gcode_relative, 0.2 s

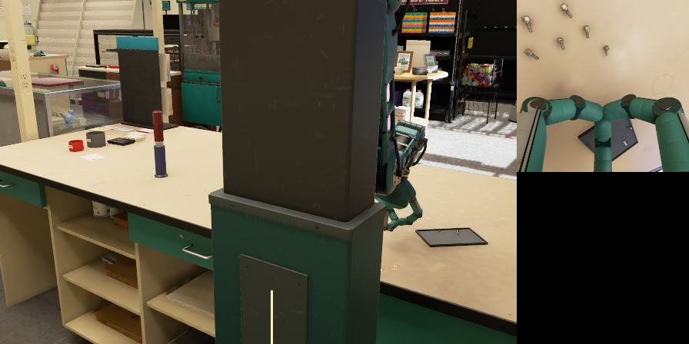R 472 70 40, 43 4 -90, 89 -20 41, 1, tips 0 -9 135, 8 4 136, -8 4 136. Base. Camera -713 -377 543, 77 57 -28, 60 -80 -1

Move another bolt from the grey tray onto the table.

G91 G1 X-6.9 Y14.5 Z-7.0 A1.9 B7.3 C-12.7 S0.0
